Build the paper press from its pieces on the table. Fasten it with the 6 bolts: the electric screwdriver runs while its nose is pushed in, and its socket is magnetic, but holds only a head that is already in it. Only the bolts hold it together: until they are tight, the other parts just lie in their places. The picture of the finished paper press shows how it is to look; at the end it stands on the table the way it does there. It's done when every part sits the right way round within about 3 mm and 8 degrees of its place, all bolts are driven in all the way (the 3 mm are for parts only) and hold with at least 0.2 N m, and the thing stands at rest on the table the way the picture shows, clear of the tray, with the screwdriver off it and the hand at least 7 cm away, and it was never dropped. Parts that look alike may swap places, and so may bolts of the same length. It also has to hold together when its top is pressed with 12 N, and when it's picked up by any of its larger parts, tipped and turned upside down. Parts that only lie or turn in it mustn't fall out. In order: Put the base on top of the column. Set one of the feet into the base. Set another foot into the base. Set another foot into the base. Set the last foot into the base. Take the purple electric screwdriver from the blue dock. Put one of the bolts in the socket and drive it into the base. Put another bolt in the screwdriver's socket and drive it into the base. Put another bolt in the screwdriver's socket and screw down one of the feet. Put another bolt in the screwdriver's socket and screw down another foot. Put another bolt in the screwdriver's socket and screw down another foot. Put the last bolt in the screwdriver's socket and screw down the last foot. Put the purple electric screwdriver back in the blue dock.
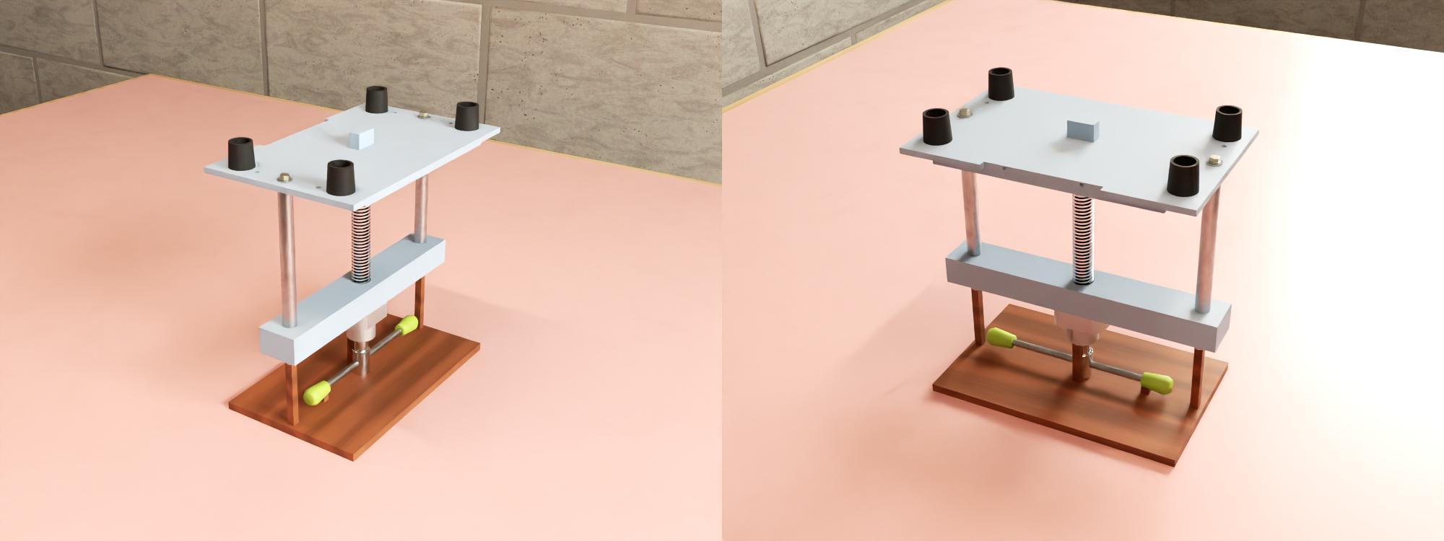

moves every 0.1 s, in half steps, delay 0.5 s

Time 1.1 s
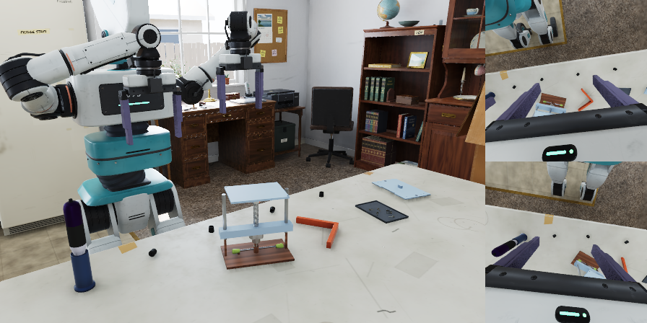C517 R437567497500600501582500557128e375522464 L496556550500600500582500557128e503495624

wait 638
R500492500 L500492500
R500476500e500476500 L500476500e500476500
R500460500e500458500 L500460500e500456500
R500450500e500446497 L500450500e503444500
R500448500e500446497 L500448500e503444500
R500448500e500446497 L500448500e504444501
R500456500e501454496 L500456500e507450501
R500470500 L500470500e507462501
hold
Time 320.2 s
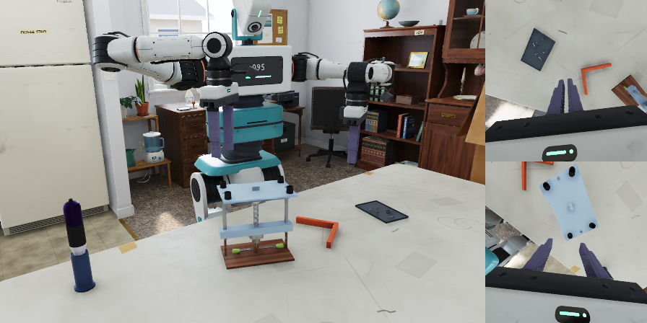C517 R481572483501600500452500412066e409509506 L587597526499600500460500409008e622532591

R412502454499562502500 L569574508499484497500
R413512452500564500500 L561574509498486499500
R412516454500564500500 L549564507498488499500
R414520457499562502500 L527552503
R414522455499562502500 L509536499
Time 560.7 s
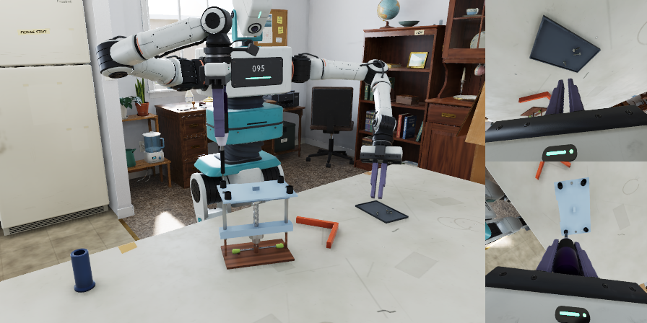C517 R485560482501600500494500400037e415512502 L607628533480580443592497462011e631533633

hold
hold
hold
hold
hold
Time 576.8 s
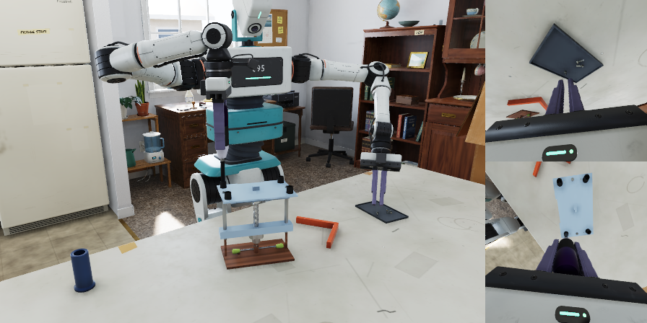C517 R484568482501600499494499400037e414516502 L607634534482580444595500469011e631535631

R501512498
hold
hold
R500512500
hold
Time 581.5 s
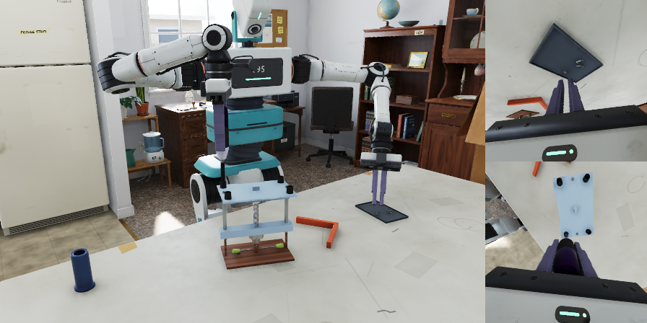C517 R484569482501600499494499400037e415523501 L607634533482580444595500469011e631535631

hold
hold
hold
hold
hold
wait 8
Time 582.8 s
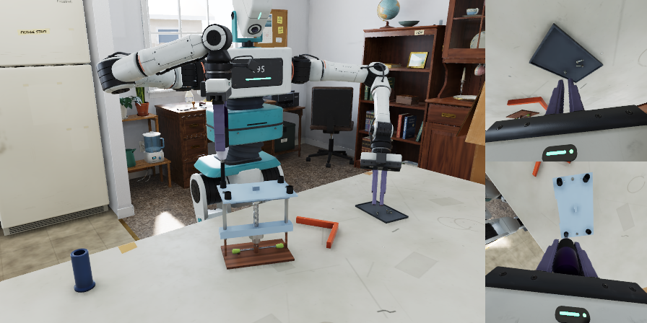C517 R484569482501600499494499400037e415523501 L607634533482580444595500469011e631535631

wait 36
L500502500500502500500
L500508500503512499500
L499514502503520499500
L500518500502524501500
L500518500502524501500
L500514500500522500500
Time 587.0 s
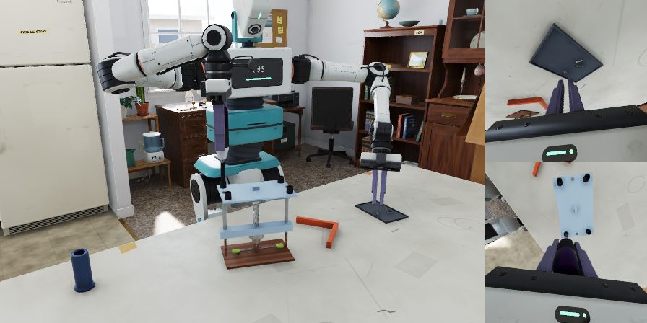C517 R484569482501600499494499400037e415523501 L607634533481580444595499468011e631535631

L500514500500516500500
L500514500
L500512500500502500500
L500510500
L501506498
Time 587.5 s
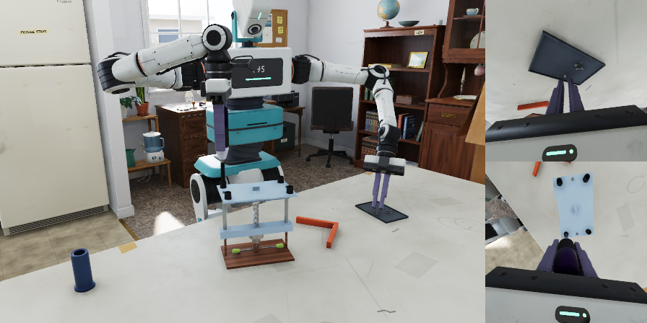C517 R484569482500600499494499400037e415523501 L607637534471581449587500451011e631539629

L501504498
hold
hold
L500502500500500500489
hold
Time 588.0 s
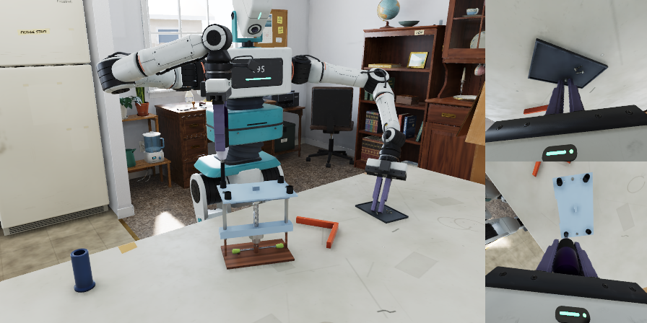C517 R484569482501600499494499400037e415523501 L607640534468581451584500446011e630541627

hold
hold
hold
hold
hold
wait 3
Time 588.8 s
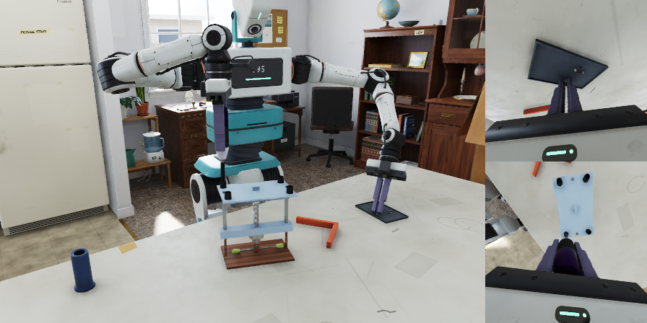C517 R484569482501600499494499400037e415523501 L607640534469581450584500446006e630541628

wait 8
L502502501
L507498505
L512494508
L513494507
L509500505
L506504502
L504504501
L502504501
hold
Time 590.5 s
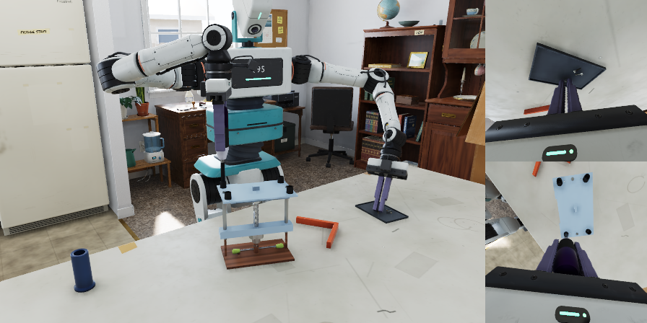C517 R484569482501600499494499400037e415523501 L610640536469581451584500446006e631541630

hold
hold
hold
hold
hold
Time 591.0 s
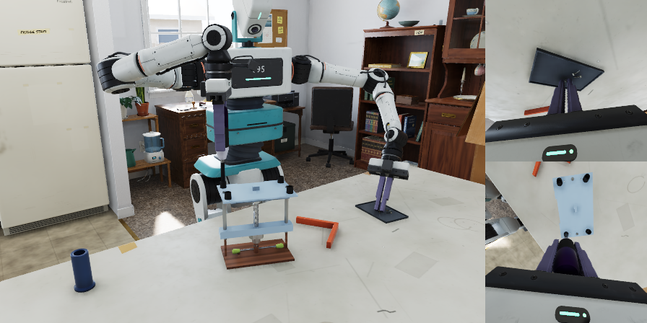C517 R484569482501600499494499400037e415523501 L610640536469581451584500446006e630541630

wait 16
L501502498500500500514
L501502498500500500504
hold
hold
hold
hold
L501496498503500499500
L499480497508496496500
L497470497515492495500
L499480496527486489500
L501494492538482484500
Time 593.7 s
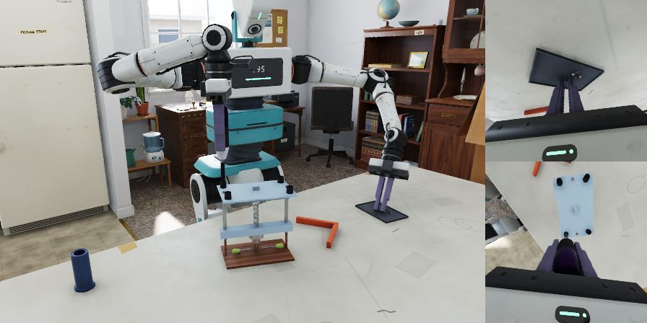C517 R484569482501600499494499400037e415523501 L610640536468581451584500446010e630541630

L503500492531484484500
L504500495520488490500
L501500498515492495500
L499502497513492494500
L483504494514496496500e488464443
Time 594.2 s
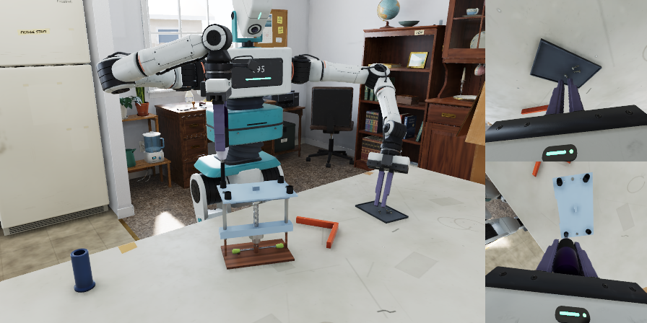C517 R484569482501600499494499400037e415523501 L610636536477590462588502453010e631534622

Re497504501 L483504494514496496500e475422410
L508498496513492492503e464406404
R501514498 L523494500516490491500e464438428
R500512500 L514494496515492495500
L503502499510496497500
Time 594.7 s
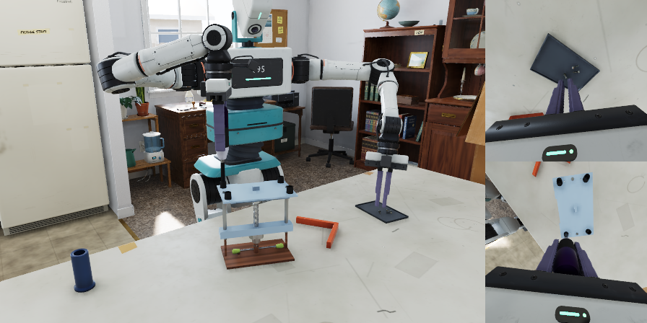C517 R484569482500600499494499400037e415522501 L610636535488597477593502462010e630529610

L501500498503500499503
L500500500500500500496
hold
hold
L499502497500500500504
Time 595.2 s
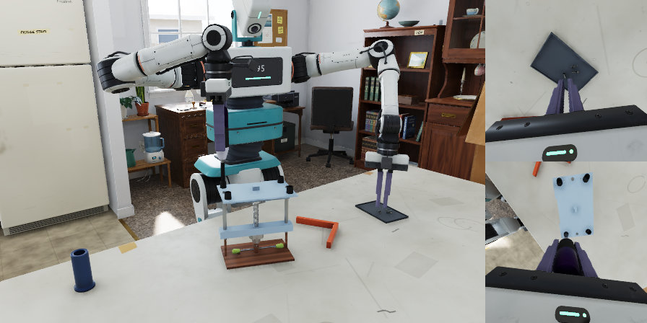C517 R485569482500600499494499400037e415522501 L611635534495599489595502469013e623515594

hold
hold
L500500500
hold
hold
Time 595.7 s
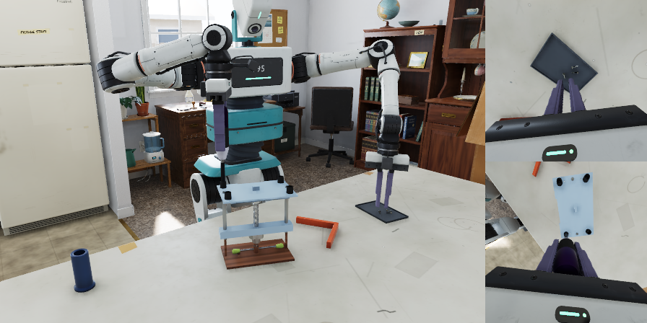C517 R484569482501600499494499400037e415522501 L611635534495599489595502469008e623515594

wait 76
L501504498502500501500
L503506499502498501500
L503506499
hold
hold
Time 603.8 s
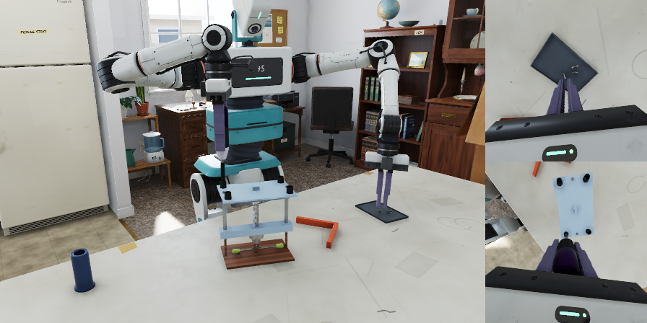C517 R484569482501600499494499400037e415522501 L611635534495599489595501469008e623515594

hold
hold
hold
hold
hold
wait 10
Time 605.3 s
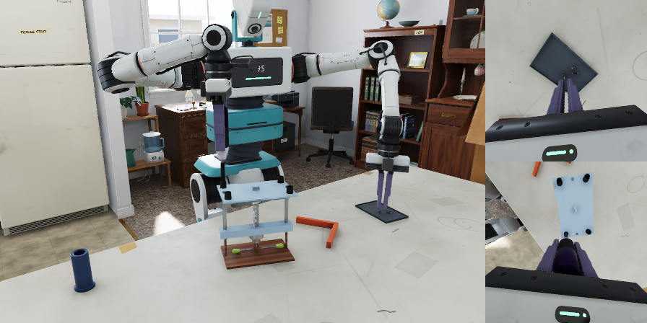C517 R484569482501600499494499400037e415522501 L611636534495599489595502470008e623516593

hold
hold
hold
hold
hold
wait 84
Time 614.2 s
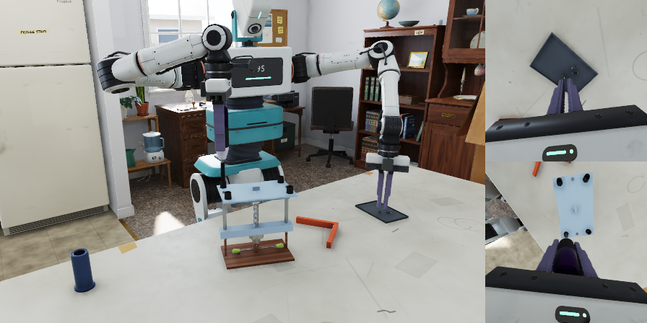C517 R484569482501600499494499400037e415522501 L611636534495599489595502470008e623516593

hold
hold
hold
hold
hold
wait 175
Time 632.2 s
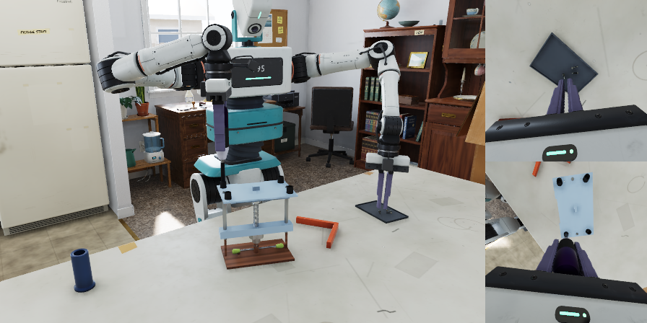C517 R485569482501600499494499400037e415522501 L611636534495599489595502470008e623516593

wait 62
L500500500500502500503
L498504499503508497500
L496510499508518494500e498516489
L496514501511524493500e500528489
L497514501511524493500e497528490
L497514501508522494500
L498512499506518496500e497516490
L498510499503512497500
L499514502e501518498
L500512500e503520503
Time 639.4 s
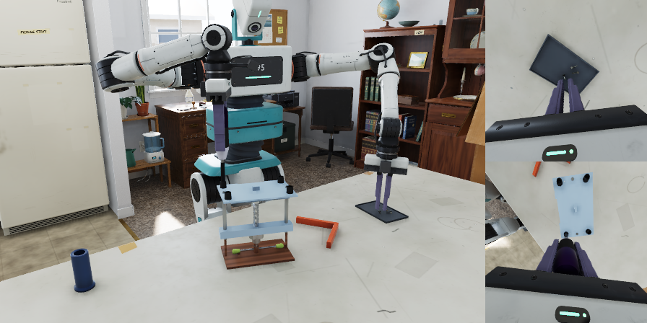C517 R484569482501600499494499400037e415523501 L611638535497600496590501457011e622520591

L501508498e504516506
L499504497e502514505
Re497506501
L500502500e503510503
hold
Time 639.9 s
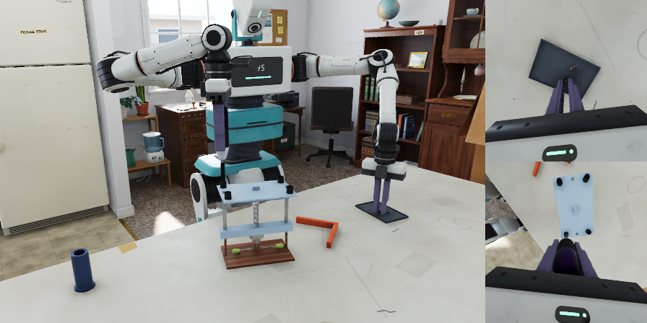C517 R484569482501600499494499400037e415523501 L610641535500600500584500446011e622525590

hold
L501502498500500500489
hold
hold
hold
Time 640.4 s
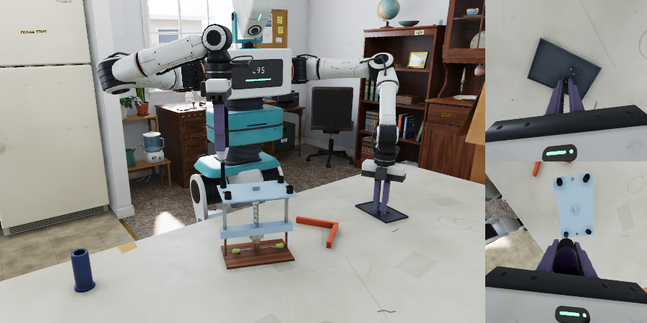C517 R484569482501600499494499400037e415523501 L610642535500600500585500447011e622527591

L500502500
hold
hold
hold
hold
hold
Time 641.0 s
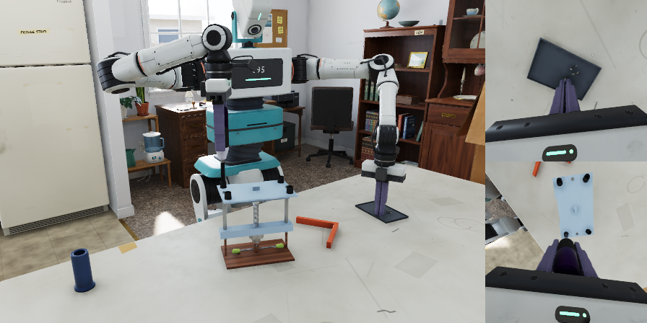C517 R484569482501600499494499400037e415523501 L610642535500600500585500447002e622527591

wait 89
R500500500 L500486500e506500508
R500482500 L498462499502502501500e512496521
R499466502 L491452497498516506500
R501458503e503472503 L482456498494536511500
R518458510e515460501 L472464494492550516500
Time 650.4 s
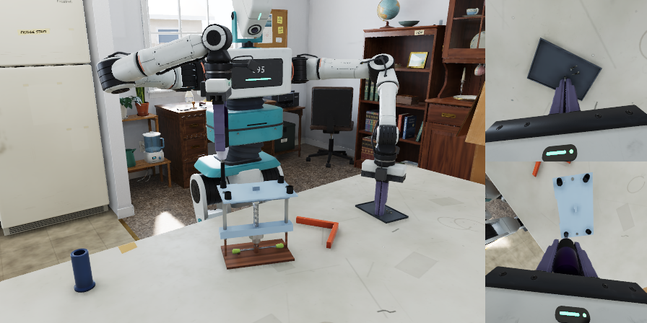C517 R485569482501600499494499400037e415523501 L610642535500600500585500447002e622527591

R544462526e532458494 L468476495491558520500
R567474543e548456490 L468482495489560519500
R581490554 L467486497487560519500
R586496558e569476486 L465484496483560519500
R587498559 L468482495481558519500
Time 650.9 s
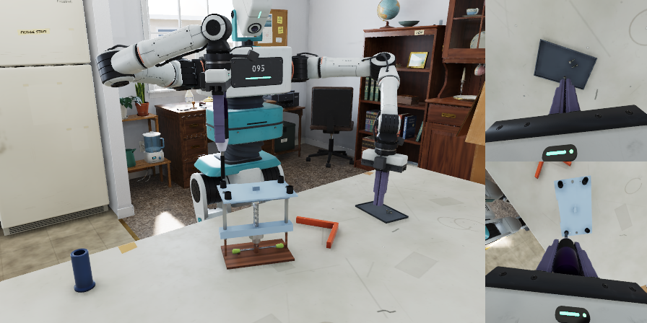C517 R486561483501600500494500400037e417516501 L607632534493600498569503428002e626526598

R587498559 L468482495479558518500
R587498559 L468482495477558517500
R587498559 L467484497475556517500
R589498559e587482507 L467482497472556518500
R589500559 L467482497471554517500
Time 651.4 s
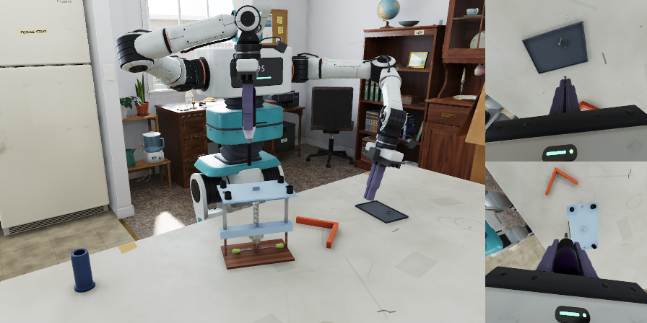C517 R507558497500600499494499400037e434507498 L598627533473596494519499402002e628529603

R588500557501500498500 L469482497467552516500
R584500555 L469482497465552515500
R581498552 L468480495463550514500
R564504542 L468480495459548515500
R539512527 L470480496459548515500
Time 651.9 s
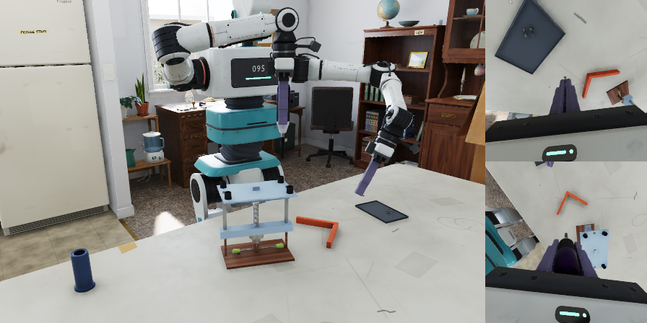C517 R534559515500600500494500400037e459503499 L588621531452587491465471411002e628534606

R519516513501500498500 L469480497457546514500
R506514502 L467480497455544514500
R500508500 L467480497455542514500
L467480497453542513500
L469480497451540512500
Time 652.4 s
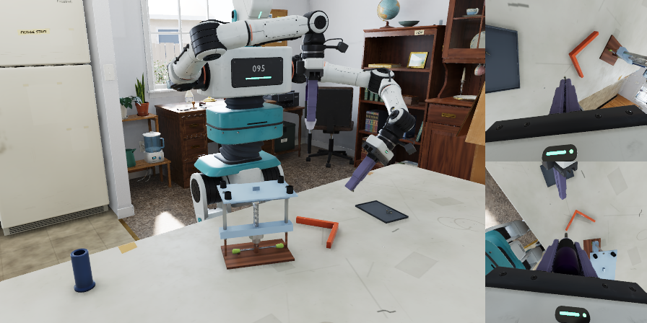C517 R550560526500600500494500400037e478503505 L581617529437576487440441446002e628540609

L470480496449536512500
L470480496447534513500e496520501
L470478496447534513500
L470478496445530512500
L470480496445528512500
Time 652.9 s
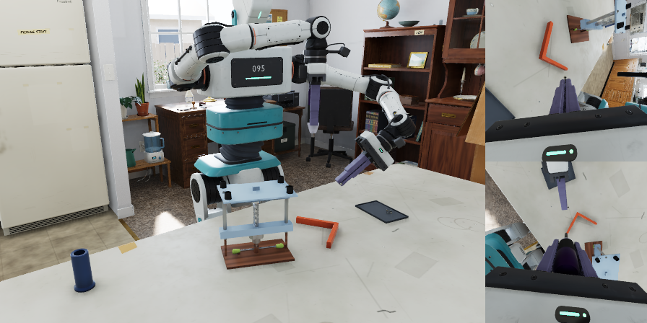C517 R551563526501600500494500400037e479504505 L572611528422561485438422503002e627547611

L471480498443526512500
L472478496441524511500
L472478496441522511500
L472478496440520513500
L473478497441516511500
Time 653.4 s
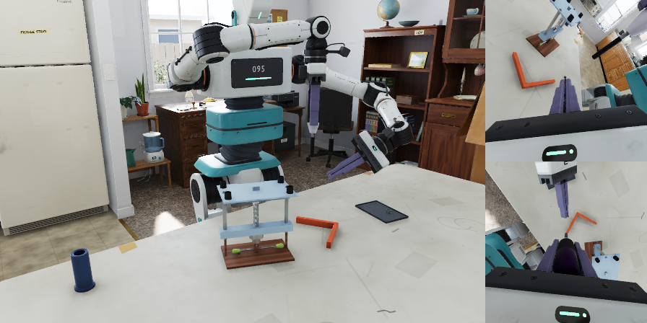C517 R551562526501600500494500400037e478504505 L563605526411543483456432558002e625554611

L473480497444514510500
L479484499454510509500
L485488499468508508500
L490492499480506503500
L492496499489504500500
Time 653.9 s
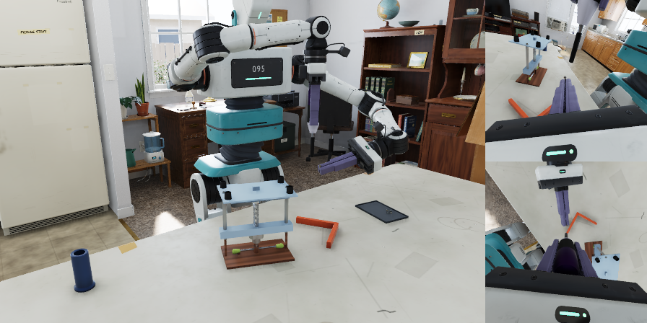C517 R551563526501600500494500400037e479504505 L555598525404524483476472593002e621563611

L497500501496500501500
L499500502
hold
hold
hold
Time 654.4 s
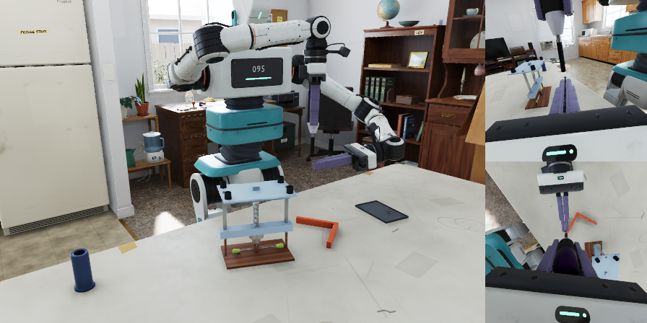C517 R551563526501600500494500400037e479504505 L551595525402514484484499599002e618568609

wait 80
R502500501
R505504504
R507504505
R505502504
R501500503 L500498500
R501500503
hold
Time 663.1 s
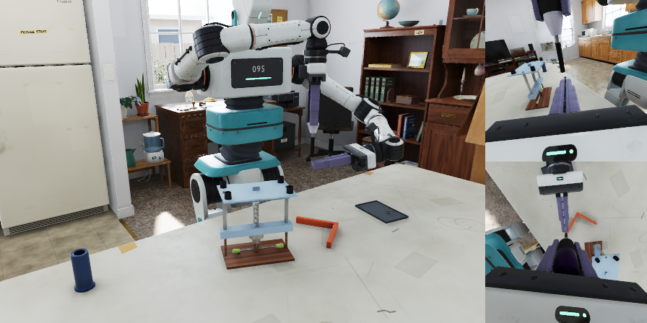C517 R551563526501600500494500400037e479504505 L551595525402514484483499599002e618568610

R500500500
hold
R500500500
R500500500
R500500500
